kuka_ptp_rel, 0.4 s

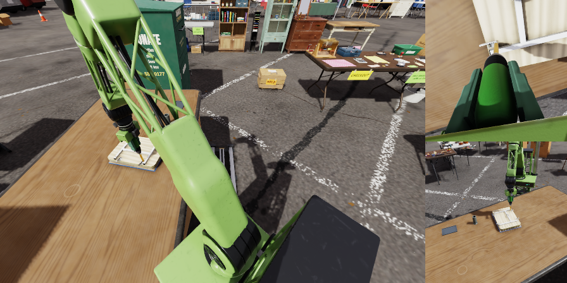R joints -2 32 123 1 24 -33, 700 23 166, 0 1 -100, 56 -83 0, 33. Torso joints 626. Base. Camera -2 138 790, 51 -49 -71, -70 -72 0

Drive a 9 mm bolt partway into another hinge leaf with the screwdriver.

PTP_REL {A1 -0.07, A2 -0.01, A3 0.10, A4 0.01, A5 -0.10, A6 0.06}
GRIP(0.4)
